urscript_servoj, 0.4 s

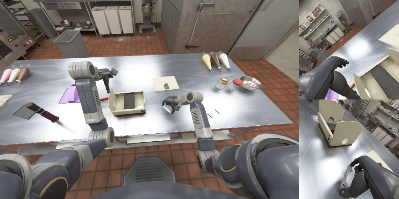R joints 45 18 -44 93 40 -79 -34, 476 -165 46, -8 10 -99, 78 62 0, 50, tips 15 2 125, 15 89 126, 6 45 63, -10 43 56, -22 42 51. L joints -2 39 5 102 -1 -98 -3, 563 203 240, 9 0 -100, -100 1 -9, 96, tips 15 12 123, 21 -106 124, 4 -106 125, -13 -107 122, -28 -104 102. Torso joints 579. Base. Camera 107 -6 672, 59 -4 -80, -7 -100 0
servoj([0.7880, 0.3189, -0.7669, 1.6200, 0.7004, -1.3850, -0.5885]) # right
rq_move(123) # right
set_thumb([0.015, 0.002, 0.125]) # right
set_index([0.015, 0.089, 0.126]) # right
set_middle([0.006, 0.045, 0.063]) # right
set_ring([-0.010, 0.043, 0.056]) # right
set_little([-0.022, 0.042, 0.051]) # right
servoj([-0.0373, 0.6796, 0.0814, 1.7731, -0.0212, -1.7162, -0.0578]) # left
rq_move(0) # left
set_thumb([0.015, 0.012, 0.123]) # left
set_index([0.021, -0.106, 0.124]) # left
set_middle([0.004, -0.106, 0.125]) # left
set_ring([-0.013, -0.107, 0.122]) # left
set_little([-0.028, -0.104, 0.102]) # left
set_torso([0.579])
set_base([0.000, 0.000, 0.0000])

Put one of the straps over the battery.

servoj([0.7246, 0.5405, -0.6457, 1.1471, 1.2217, -1.5372, -0.5761]) # right
rq_move(163) # right
set_thumb([0.017, 0.026, 0.124]) # right
set_index([0.017, 0.065, 0.124]) # right
set_middle([0.006, 0.044, 0.063]) # right
set_little([-0.021, 0.041, 0.051]) # right
servoj([-0.0371, 0.6776, 0.0817, 1.7743, -0.0210, -1.7157, -0.0580]) # left
set_base([0.000, 0.000, -0.0002])
